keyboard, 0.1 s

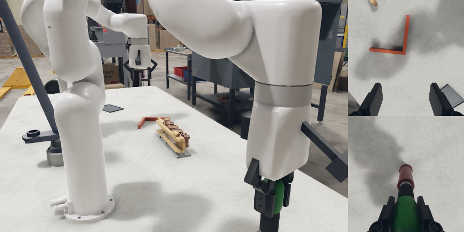R 150 250 401, 0 100 0, -78 0 -63, 34. L -160 222 1391, 0 100 -1, -100 0 -1, 70. Camera 1201, 0 29 96, 100 1 0

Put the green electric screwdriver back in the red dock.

R> f1 x34
